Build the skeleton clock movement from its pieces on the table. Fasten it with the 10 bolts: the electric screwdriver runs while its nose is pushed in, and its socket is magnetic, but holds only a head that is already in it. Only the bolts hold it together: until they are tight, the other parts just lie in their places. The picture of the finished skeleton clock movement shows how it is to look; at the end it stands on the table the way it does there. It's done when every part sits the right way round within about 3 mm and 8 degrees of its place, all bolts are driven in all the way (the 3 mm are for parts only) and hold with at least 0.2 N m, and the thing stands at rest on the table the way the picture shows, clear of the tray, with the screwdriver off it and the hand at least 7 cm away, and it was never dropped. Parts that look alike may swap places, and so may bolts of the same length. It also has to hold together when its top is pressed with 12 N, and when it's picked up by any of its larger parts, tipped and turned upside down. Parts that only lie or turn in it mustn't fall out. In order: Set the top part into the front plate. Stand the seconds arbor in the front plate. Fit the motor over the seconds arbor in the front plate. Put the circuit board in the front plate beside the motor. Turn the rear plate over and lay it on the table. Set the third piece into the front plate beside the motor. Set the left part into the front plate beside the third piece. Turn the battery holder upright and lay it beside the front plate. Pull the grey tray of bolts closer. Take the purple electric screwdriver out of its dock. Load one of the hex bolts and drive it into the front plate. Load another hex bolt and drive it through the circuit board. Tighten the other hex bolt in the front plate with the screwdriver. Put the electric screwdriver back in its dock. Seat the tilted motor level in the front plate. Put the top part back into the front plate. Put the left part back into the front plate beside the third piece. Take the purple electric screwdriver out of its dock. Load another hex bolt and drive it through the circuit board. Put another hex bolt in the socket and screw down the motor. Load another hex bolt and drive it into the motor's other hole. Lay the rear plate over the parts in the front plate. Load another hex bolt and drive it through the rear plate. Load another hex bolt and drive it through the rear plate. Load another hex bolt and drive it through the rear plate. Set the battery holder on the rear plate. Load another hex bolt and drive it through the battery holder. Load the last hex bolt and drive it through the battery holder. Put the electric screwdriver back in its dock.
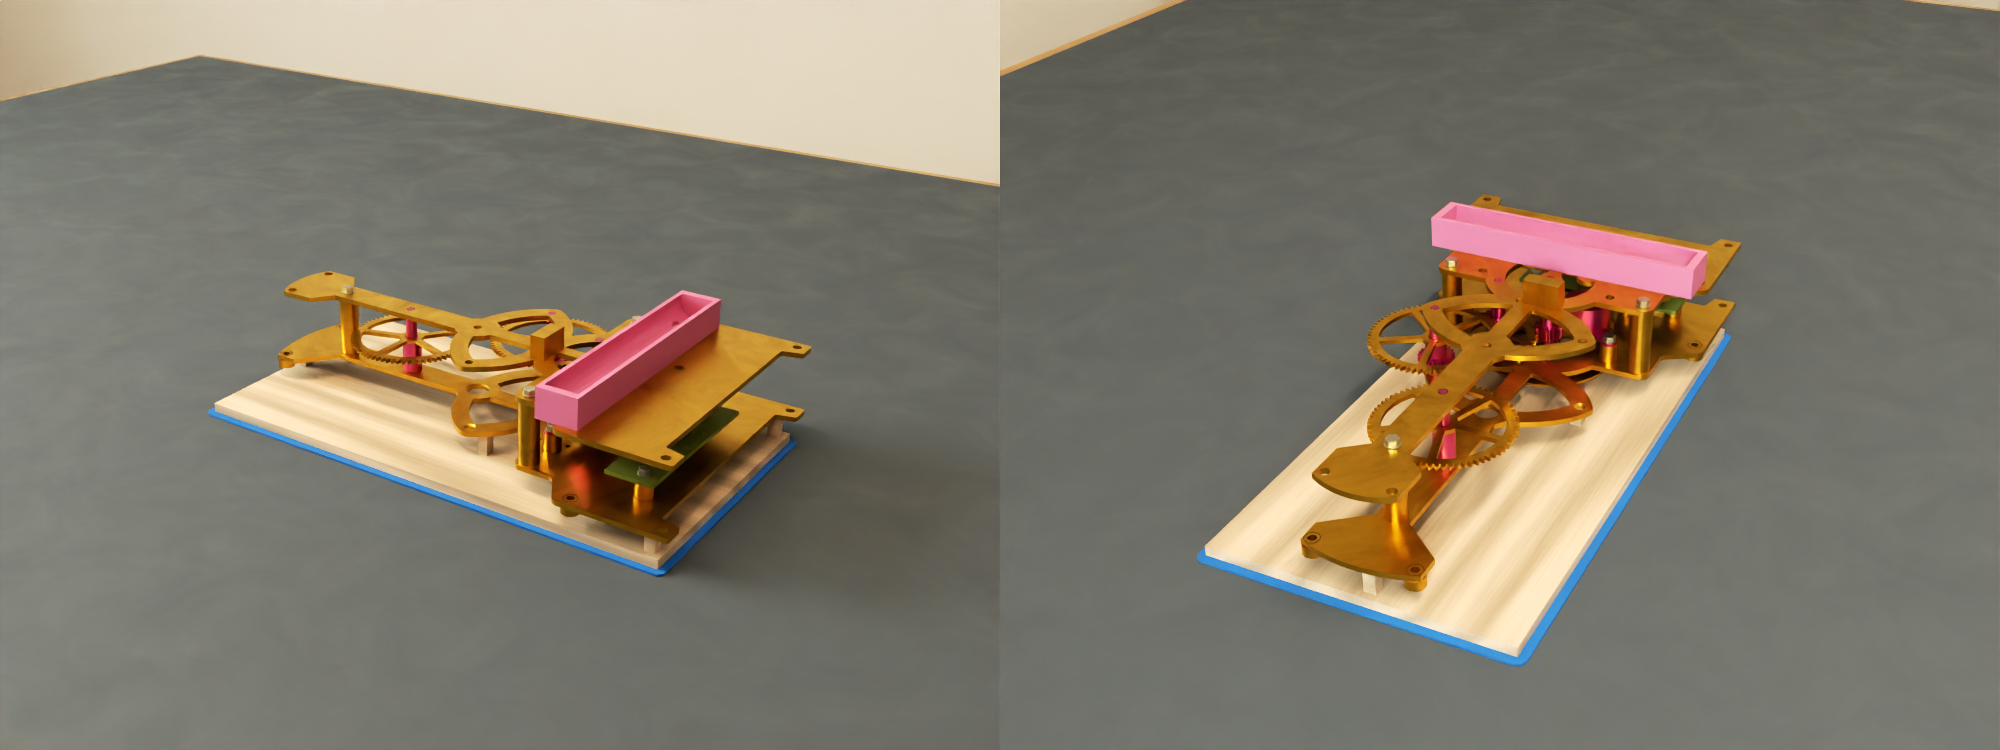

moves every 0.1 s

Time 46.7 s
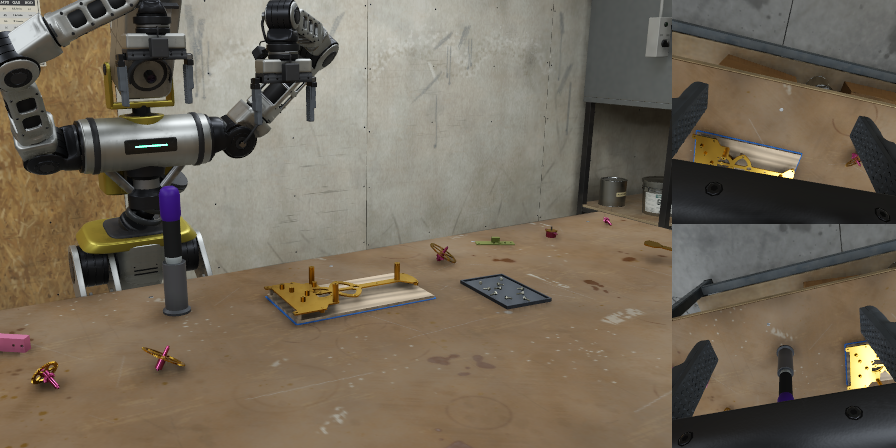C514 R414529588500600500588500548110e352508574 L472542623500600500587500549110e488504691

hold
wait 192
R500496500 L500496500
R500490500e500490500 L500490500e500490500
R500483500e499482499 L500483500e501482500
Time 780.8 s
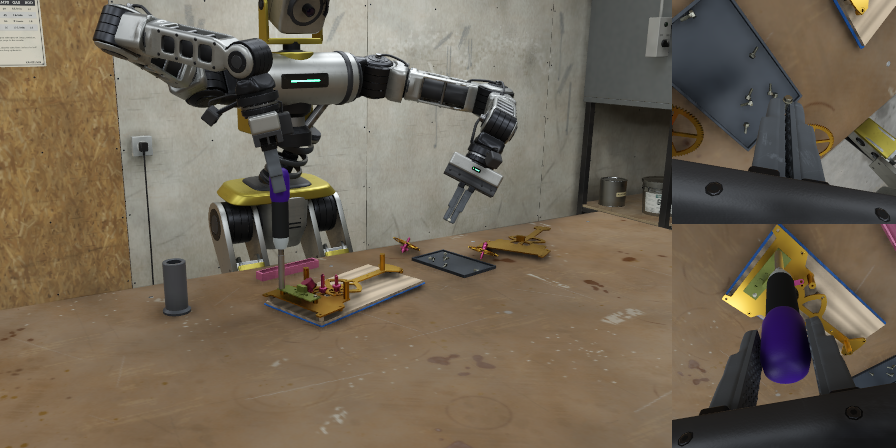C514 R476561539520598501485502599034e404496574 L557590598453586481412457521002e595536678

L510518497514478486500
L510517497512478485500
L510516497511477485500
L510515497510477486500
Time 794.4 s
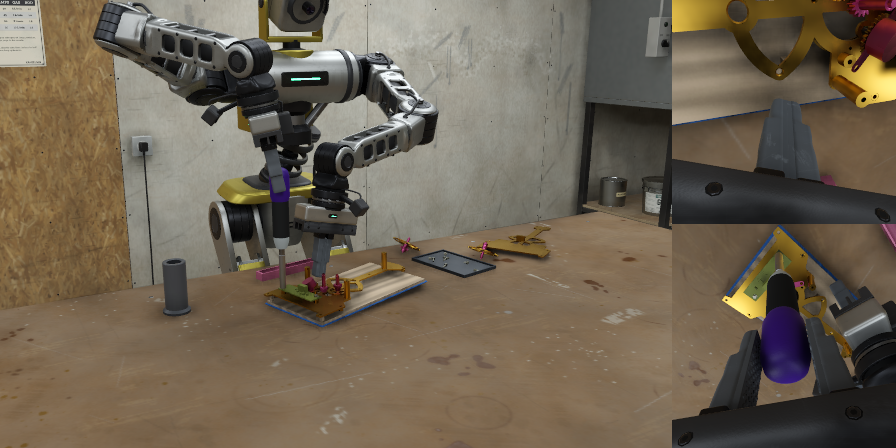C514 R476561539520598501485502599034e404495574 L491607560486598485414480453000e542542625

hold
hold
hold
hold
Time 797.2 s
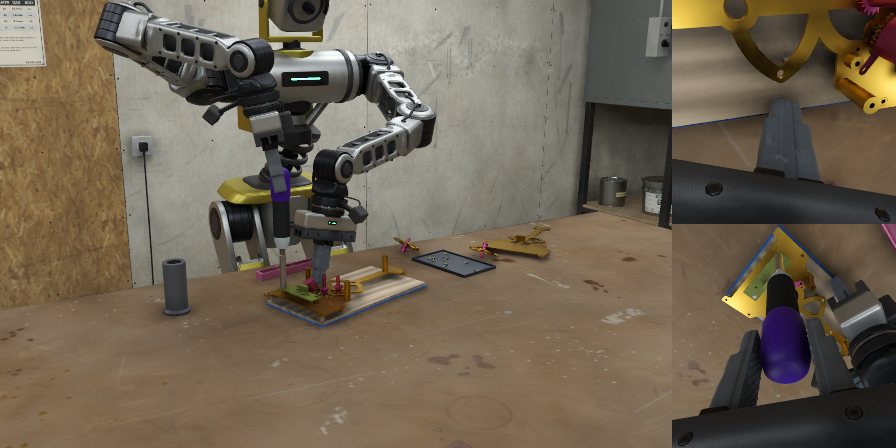C514 R476561539519598501485502599034e404495574 L491610560486598485414480453000e541544625

hold
hold
hold
hold
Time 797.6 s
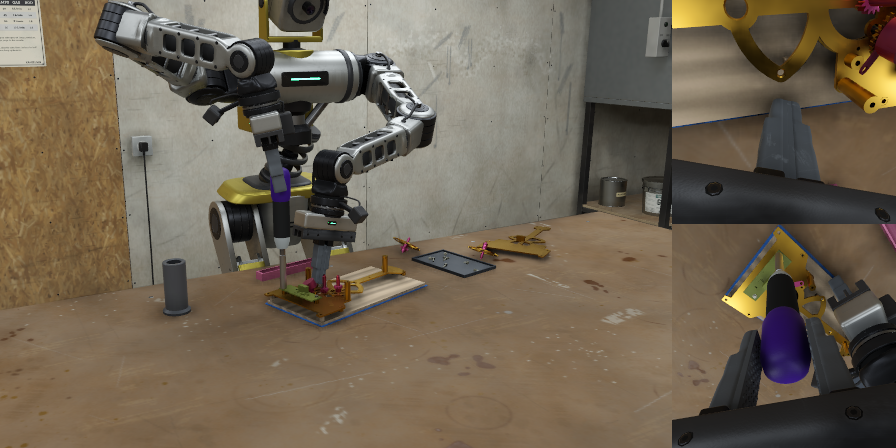C514 R476561539519598501485502599034e404495574 L491610560486598485414480453000e541544625

hold
hold
R499501498501500498500 L500504499
hold
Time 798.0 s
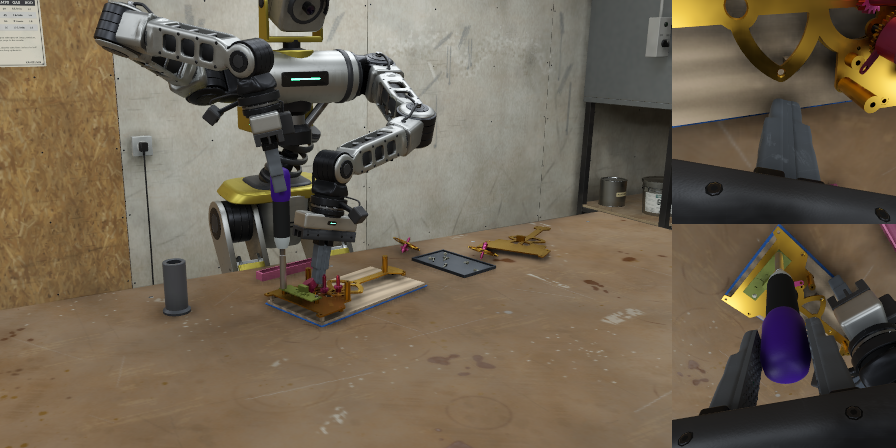C514 R476561539520598501485502599034e404495574 L491611560486598485414480453000e541544625

hold
hold
hold
R498502497
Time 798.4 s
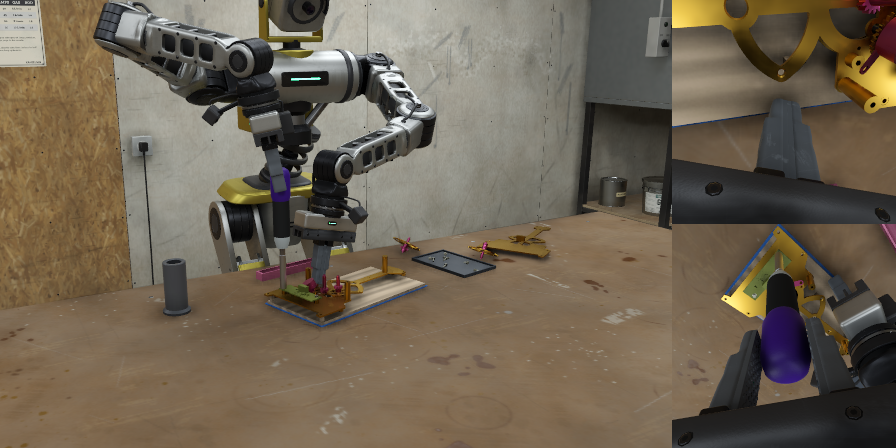C514 R476561539520598501485502599034e404495574 L491611560486598485414480453000e541544625

R497502497
hold
R497502497
R497502497
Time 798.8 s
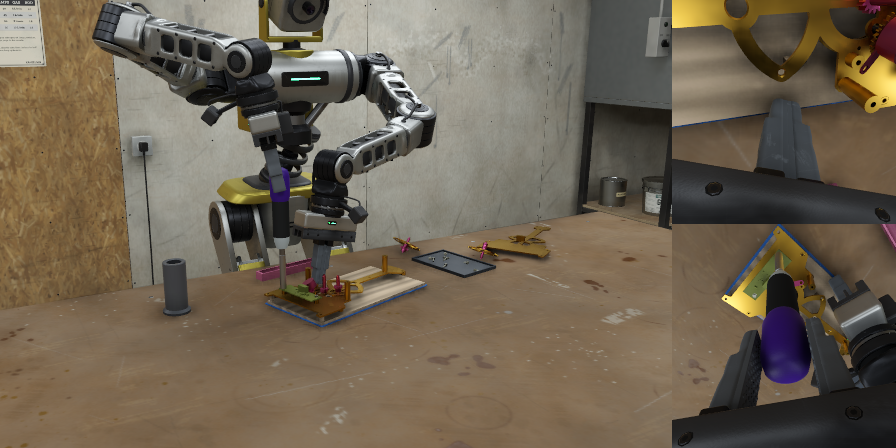C514 R476561539520598501485502599034e403495574 L491610560486598485414480453000e541544625

hold
hold
hold
hold
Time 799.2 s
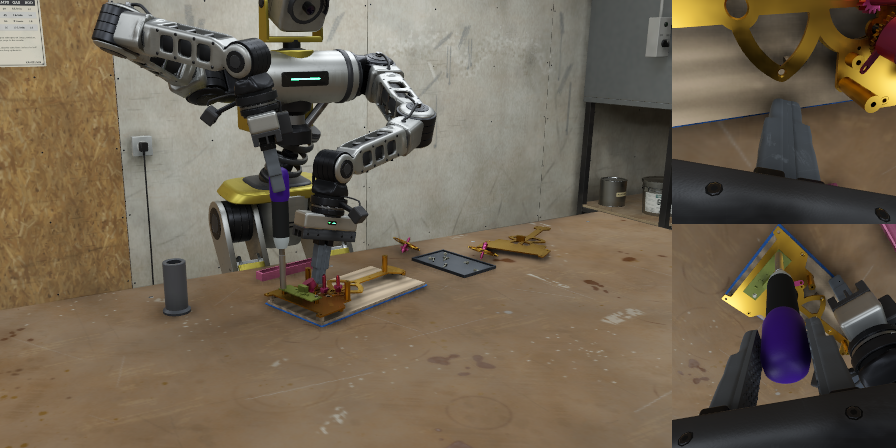C514 R476561539521598501485502599034e403495574 L491610560486598485414480453000e541544625

hold
hold
hold
hold
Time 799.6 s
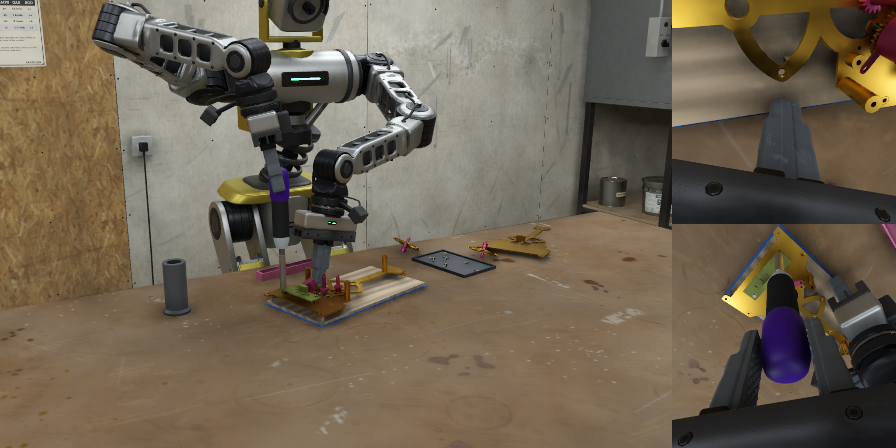C514 R476561539521598501485502599034e403495574 L491610560486598485414480453000e541544625

hold
R498501497
R498500497
R498499497
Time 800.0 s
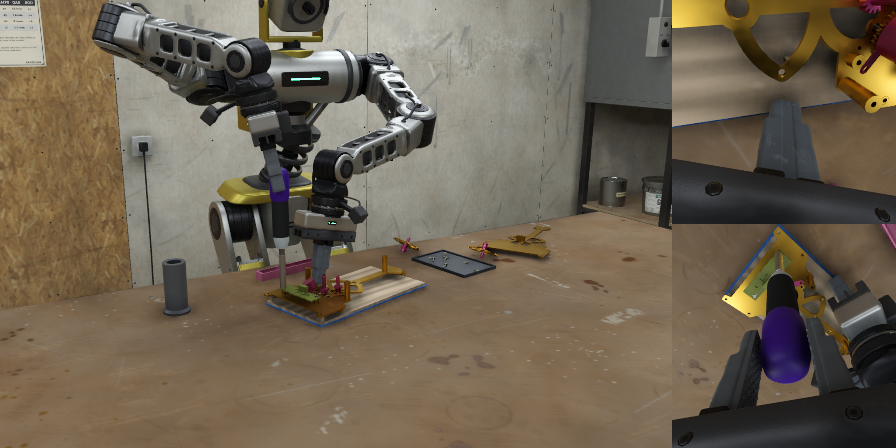C514 R476561539520598501485502599034e403495574 L491610560486598485414480453000e541544625

R498497497501500499490
R498496497501500499490
R498495498501501499490
R498494498
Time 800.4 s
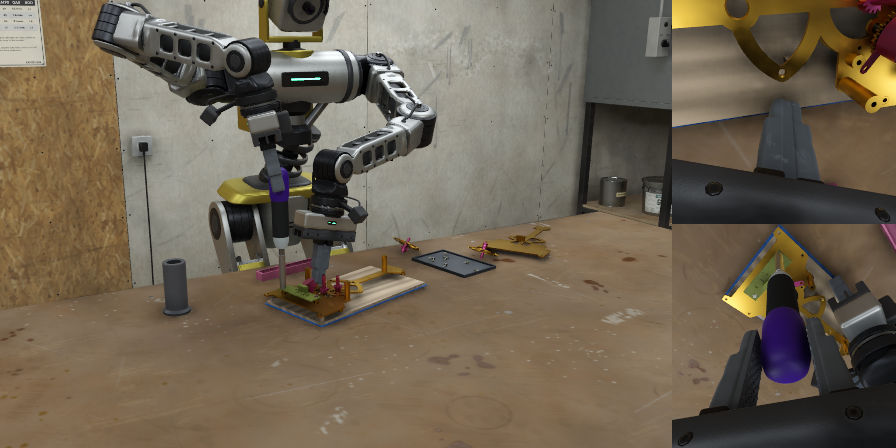C514 R476561539520598501485502599034e403495574 L491610560486598485414480453000e541544625

L500505499
hold
hold
hold
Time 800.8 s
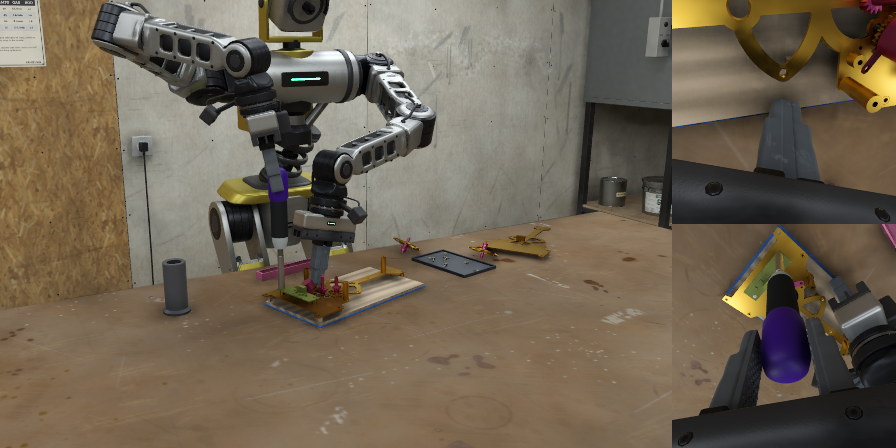C514 R475560539520598501485502599034e403495574 L490610560485598485414480454000e541544625

hold
hold
R500494499502500498500
hold
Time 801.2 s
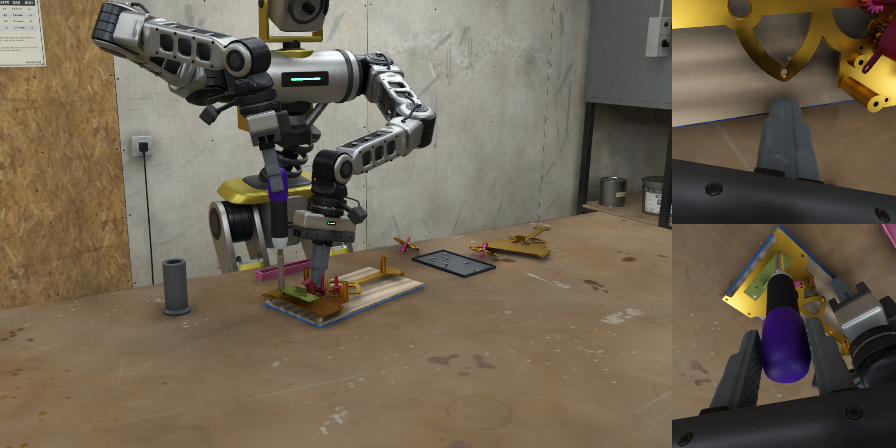C514 R475561538520598500485502599034e403495574 L490610560485598485414480454000e541544625

R500494499
hold
hold
hold
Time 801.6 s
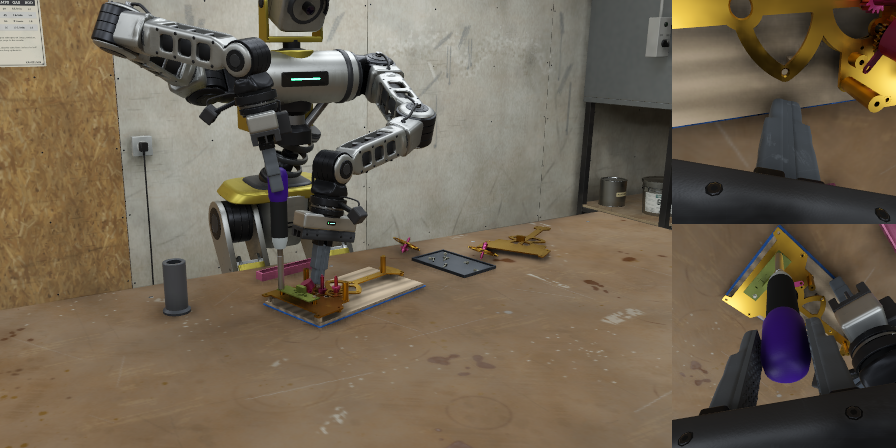C514 R475560538519598501485502599034e403495574 L490610560485598485414480454000e541544625

hold
hold
hold
R500495499
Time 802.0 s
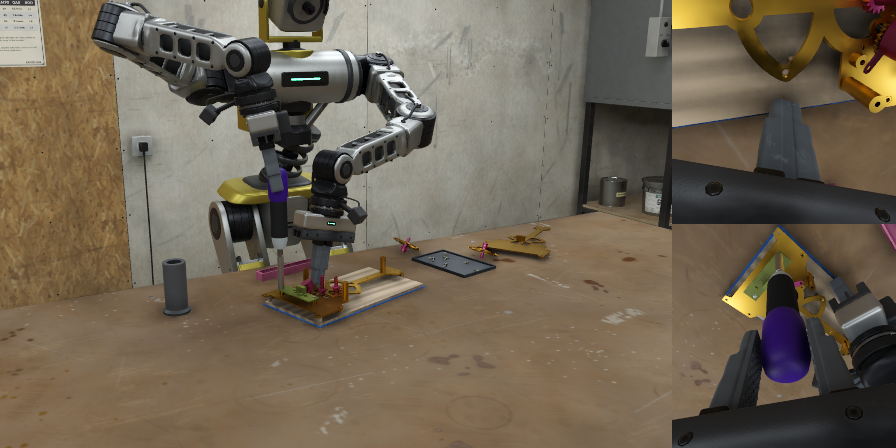C514 R475560538519598500485503599034e403495574 L490610560485598485414480454000e541544625

R500494499
hold
hold
hold
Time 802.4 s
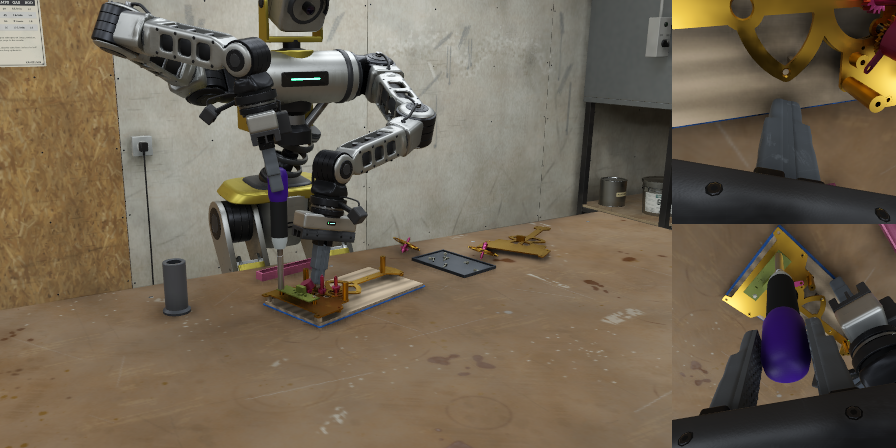C514 R475560538519598501485502599034e403495574 L490610560485598485414480453000e541544625

hold
hold
hold
hold
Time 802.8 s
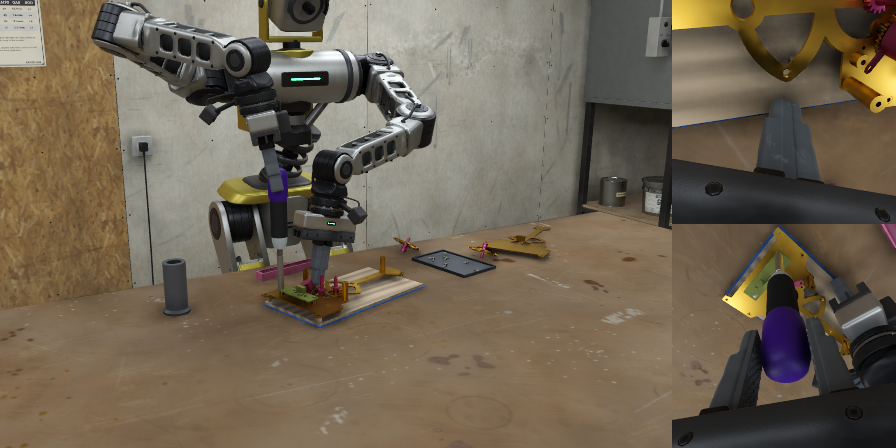C514 R475560538519598500485503599034e403495574 L490610560485598485414480453000e541544625

hold
hold
hold
hold
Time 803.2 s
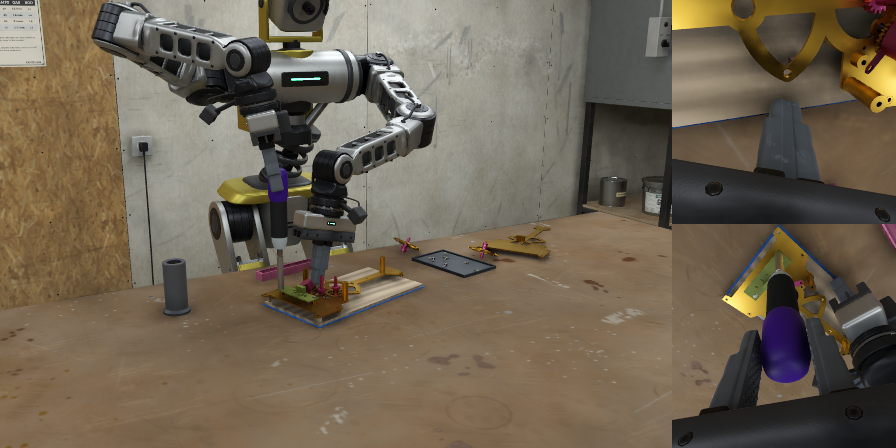C514 R475560538519598500485503599034e403495574 L490611560485598485414480453000e541544625

hold
hold
hold
hold
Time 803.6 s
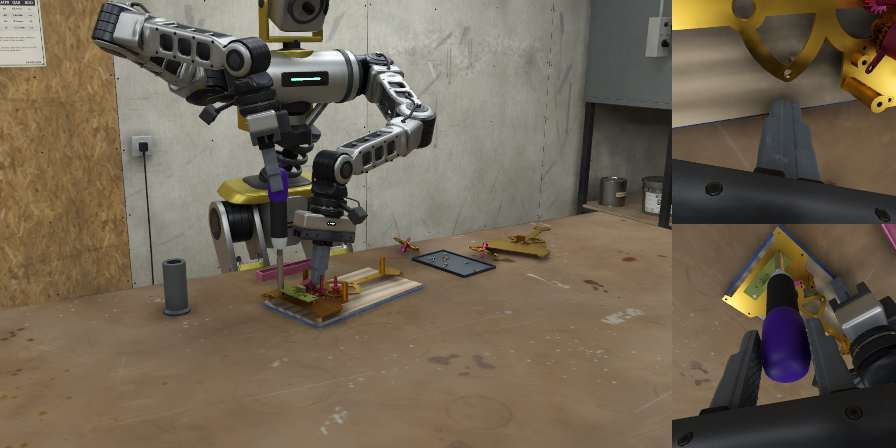C514 R475560538519598501485502599034e403495574 L490611560485598485414480453000e541544625

hold
hold
hold
hold
